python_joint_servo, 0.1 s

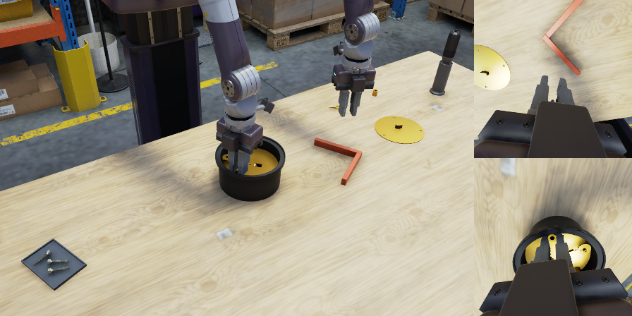R joints -11 72 17 66 0 25 78, 507 -103 839, -1 -1 -100, -92 -39 1, 14. L joints 7 66 14 80 0 20 -33, 495 242 875, 1 0 -100, -44 -90 -1, 19. Torso joints 856. Base. Camera 1209 -545 1517, -67 42 -62, 53 85 0
right.servo_j([-0.188, 1.261, 0.302, 1.148, -0.007, 0.431, 1.367])
right.gripper.move(0.014)
left.servo_j([0.120, 1.146, 0.236, 1.401, -0.004, 0.357, -0.570])
left.gripper.move(0.019)
torso.move(0.856)
base.move(0.000, 0.000, 0.000)

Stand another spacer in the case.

right.servo_j([-0.189, 1.263, 0.302, 1.147, -0.008, 0.431, 1.369])
right.gripper.move(0.029)
left.gripper.move(0.018)
